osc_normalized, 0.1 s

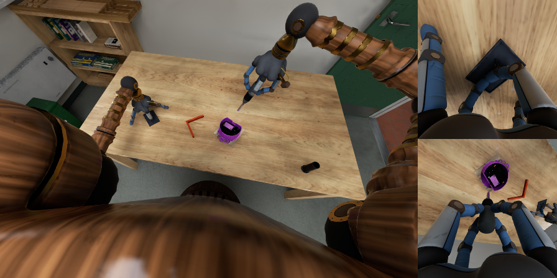R 627 -107 328, 0 21 -98, 29 94 20, 30, tips 0 -24 178, 24 -1 178, 0 25 178, -26 -1 178. L 582 526 6, 0 -1 -100, -75 -66 1, 0, tips 0 8 162, 131 0 169, 0 -8 162, -133 0 168. Base. Camera 97 12 828, 42 8 -90, 18 -98 0

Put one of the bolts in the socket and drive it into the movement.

[0.000, 0.000, 0.000, 0.000, 0.000, 0.000, 0.84, 0.000, 0.000, 0.000, 0.000, 0.000, 0.000, 0.000, 0.000, 0.000, 0.000, 0.000, 0.000, -0.003, 0.003, 0.034, 0.000, 0.000, 0.000, 1.00, 0.000, 0.000, 0.000, 0.006, 0.000, -0.003, 0.000, -0.006, 0.005, 0.000, 0.000, 0.000, 0.000, 0.000, 0.000]
